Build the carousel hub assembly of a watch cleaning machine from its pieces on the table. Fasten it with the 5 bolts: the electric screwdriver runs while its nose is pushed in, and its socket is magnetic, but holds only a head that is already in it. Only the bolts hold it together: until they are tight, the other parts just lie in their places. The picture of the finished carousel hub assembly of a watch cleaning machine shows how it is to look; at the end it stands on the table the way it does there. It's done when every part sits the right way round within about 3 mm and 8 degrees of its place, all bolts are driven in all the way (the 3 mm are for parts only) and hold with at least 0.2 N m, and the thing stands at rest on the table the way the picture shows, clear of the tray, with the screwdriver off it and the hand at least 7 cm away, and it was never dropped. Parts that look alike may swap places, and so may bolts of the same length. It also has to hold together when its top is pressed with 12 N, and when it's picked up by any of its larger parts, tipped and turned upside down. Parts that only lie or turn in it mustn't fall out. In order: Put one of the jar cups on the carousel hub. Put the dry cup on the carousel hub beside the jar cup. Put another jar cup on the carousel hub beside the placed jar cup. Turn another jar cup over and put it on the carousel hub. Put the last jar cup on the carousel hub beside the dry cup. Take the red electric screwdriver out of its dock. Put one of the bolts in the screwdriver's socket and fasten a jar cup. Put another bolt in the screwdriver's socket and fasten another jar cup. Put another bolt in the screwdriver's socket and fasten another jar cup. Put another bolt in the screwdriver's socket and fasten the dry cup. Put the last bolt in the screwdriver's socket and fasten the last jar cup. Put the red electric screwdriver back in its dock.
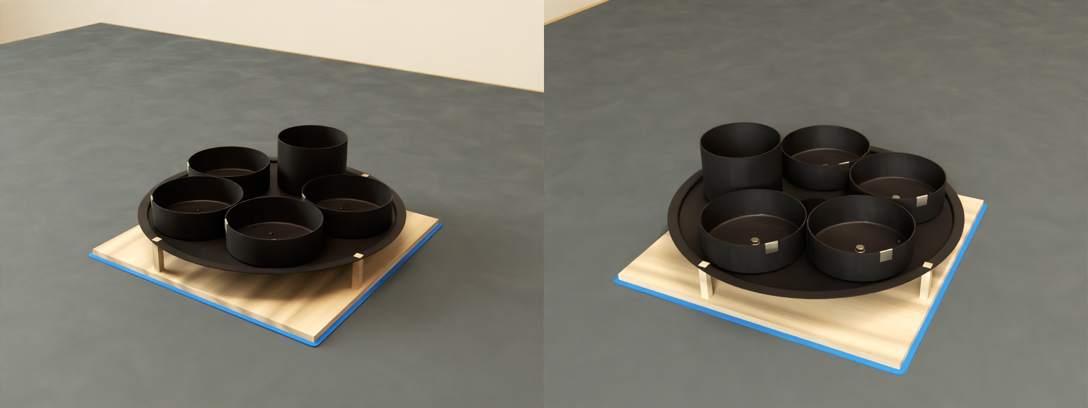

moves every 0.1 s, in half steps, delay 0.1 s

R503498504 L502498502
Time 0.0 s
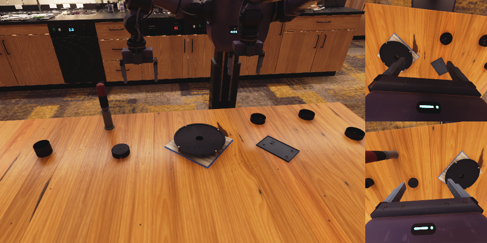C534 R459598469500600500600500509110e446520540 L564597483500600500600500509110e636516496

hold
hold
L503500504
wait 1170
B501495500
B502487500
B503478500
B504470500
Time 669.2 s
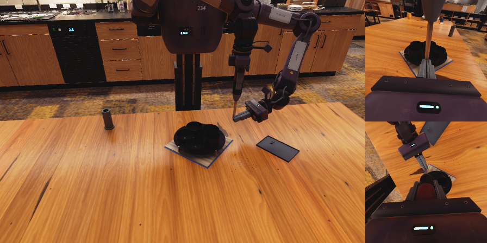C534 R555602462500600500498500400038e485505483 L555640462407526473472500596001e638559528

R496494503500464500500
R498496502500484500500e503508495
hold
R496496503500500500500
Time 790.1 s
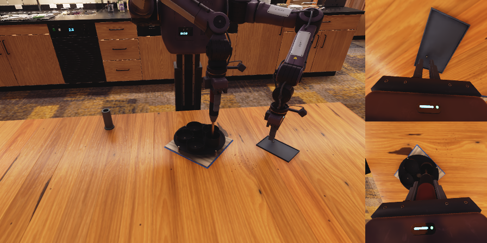C534 R531614443500600500520500402038e469509475 L597659453499600500446499416014e630551508

hold
hold
hold
hold
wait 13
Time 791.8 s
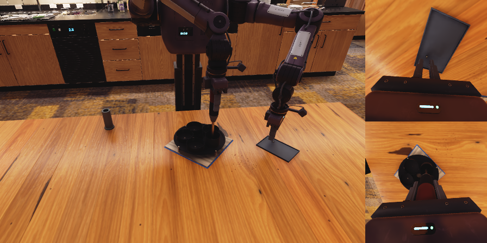C534 R531614443500600500520500402038e469509475 L597659453499600500446499416014e630551508

hold
hold
hold
hold
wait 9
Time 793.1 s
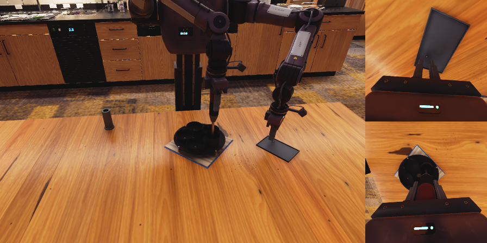C534 R531614443500600500520500402038e469509475 L597659453499600500446499416014e630551508

hold
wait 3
R498498502 L498500502500500498503
R498502502 L496502503
R498508500 L496506503500498500495
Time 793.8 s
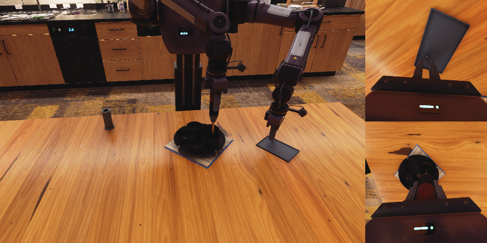C534 R531614443500600500520500402038e470509475 L597660453500600500446500416014e629551508

R500514500 L498512502
R500514502 L496516501
R498512502 L496514501
R496508501 L496508503
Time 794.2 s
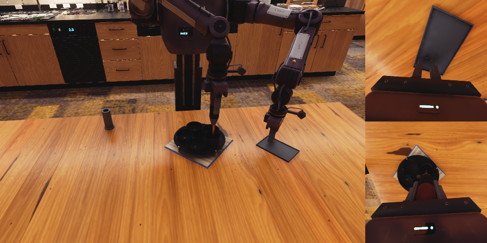C534 R531618442500600500521500402038e471511474 L596662453499600500447500415013e629552507

R496506501 L498504502
R496504503
R498502502
R498500502
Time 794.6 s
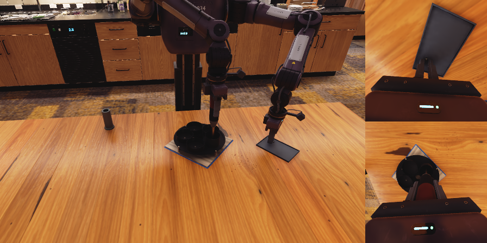C534 R531620442500600500520500402038e471512474 L596664453500600500446500416009e628553507

hold
R496498503 L498498502500500500491
hold
hold
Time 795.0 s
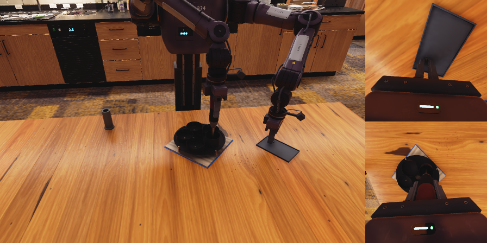C534 R531621442500600500520500402038e471513473 L596664453499600500446500416009e628553507

hold
hold
hold
hold
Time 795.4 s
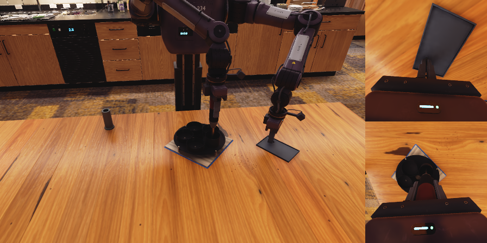C534 R531621442500600500520500402038e471513473 L596664453499600500446499416002e628553507

hold
R498496502
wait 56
R498496502
R498498502
R496500503
R496502503
R496504503
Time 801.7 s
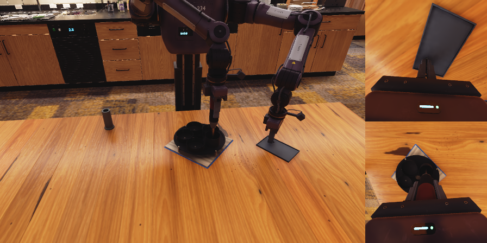C534 R531621442500600500520500402038e471513473 L596664453499600500446500416001e628553507

R498506502
R498508502
L496492501
R496506503 L496482503500502500500
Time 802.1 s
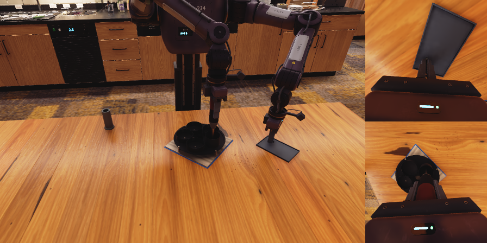C534 R531622442500600500520500402038e471514473 L596664453499600500446500416001e628553507

R496506503 L492464503499510504500
L484442504496520511500
L475442506493534517500
L467462507489546524500
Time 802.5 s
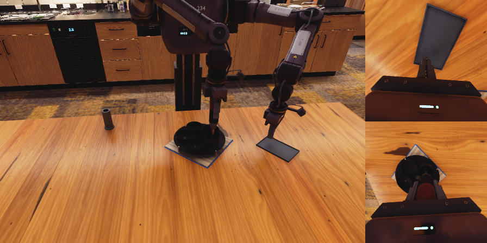C534 R531622442500600501520501402038e471514473 L595656453495600498440496420001e631550510

R496506503 L462478506484552527500
R498508502 L463488508480554527500
L463492510478554528500e515498530
R496506503 L461490510474554526500
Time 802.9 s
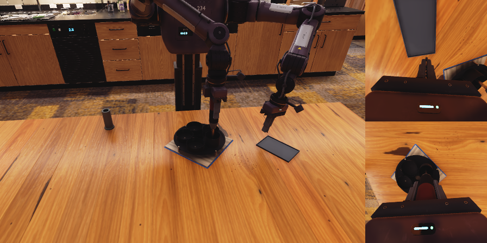C534 R531622442500600501520500402038e471514473 L587651455475597492417475450001e635549519

L463488508469552525500
L463490510467550525500
R498506502 L463492510465548523500
L461490510461548522500
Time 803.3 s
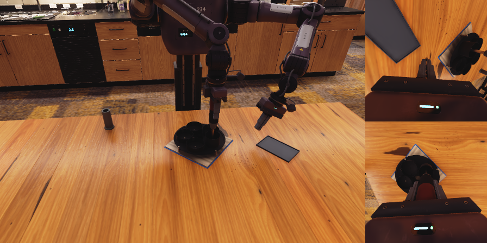C534 R531622442500600500520500402038e471514473 L579649456453587486413452494001e638549526

L461488508459546520500
L463486508457542521500
L463486510455540521500e501504508
R498506502 L465488509450538520500
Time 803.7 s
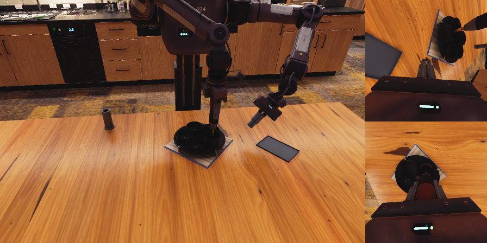C534 R531622442500600501520501402038e471515473 L571646458434573481427444539001e639551530

L465488509448536518500
L465488509446532518500
R496506503 L465486509446528518500
L463486512444526519500
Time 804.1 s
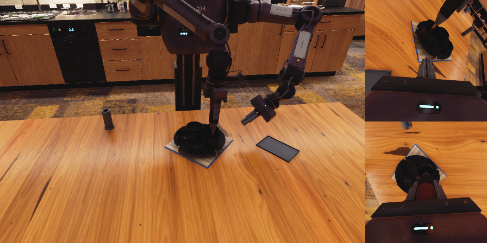C534 R531622442500600501520501402038e472514473 L563644460419554476450459576001e639553531

L465488511444524517500
L471488510449518514500
L479490507461512510500
L486492504477506508500
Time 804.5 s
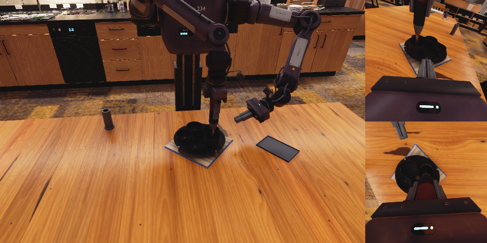C534 R531623442500600501521501402038e471514473 L556641462409532474469490595001e638557530

L492496503488504504500
L496498501
hold
hold
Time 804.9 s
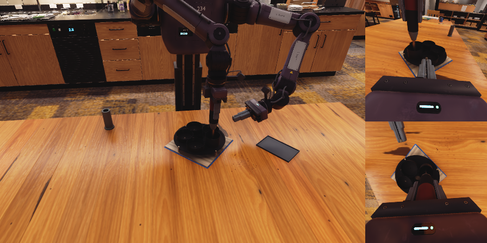C534 R531623442500600501521500402038e471514473 L555640462407526474473501596001e638559529

hold
hold
hold
hold
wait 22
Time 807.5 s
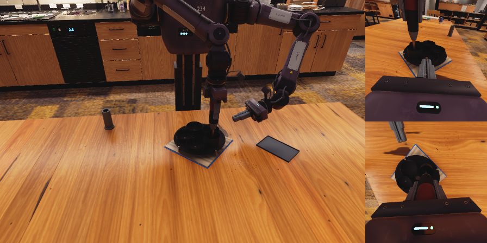C534 R531623442500600501520500402038e471514473 L555640462407526474473500596001e638559529

hold
hold
hold
hold
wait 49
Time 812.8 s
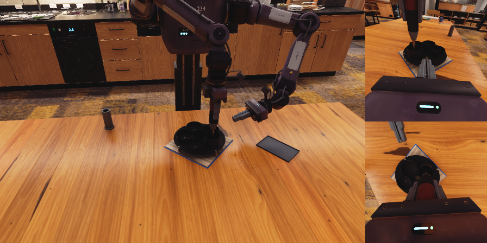C534 R531623442500600501520500402038e471514473 L555640462407526474473500596001e638559529

hold
hold
hold
hold
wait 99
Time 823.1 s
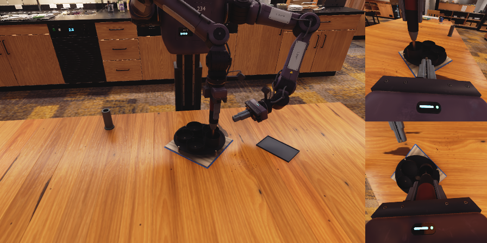C534 R531623442500600501520500402038e471514473 L555640462407526474473500596001e638559529

hold
hold
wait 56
R496502503
R496498503
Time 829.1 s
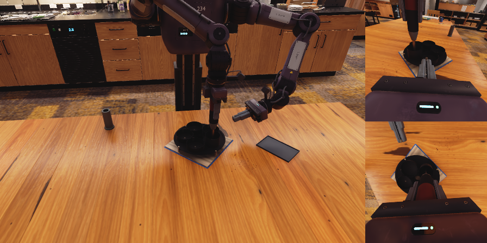C534 R531623442500600501520500402038e471514473 L555640462407526474473500596001e638559529

R498484502
R498466502
R498448502
R498438502
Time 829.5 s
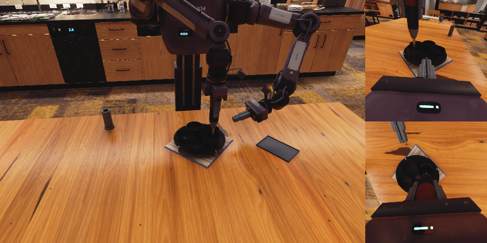C534 R531619442500600501521500402038e471512474 L555640462407526474473500596001e638559529

R501442508500508500500
R506452513500520500500
R519460519500538500500
R531464528500558500500
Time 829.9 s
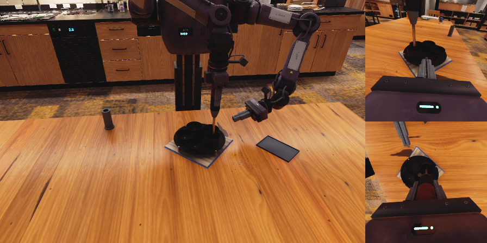C534 R532608443500600500513500401038e469507477 L555640462407526474473500596001e638559529

R538466535500572500500e520502501
R538468539500576500500
R538470539500578500500
R536472537500578500500
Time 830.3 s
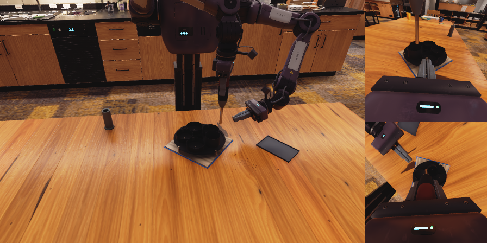C534 R540600450500600500463500407038e472507477 L555640462407526474473500596001e638559529

R536468537500580500500e529504508
R538468537500578500500e535494517
R538472535498574500500e538488523
R533478531498566500500e533492519
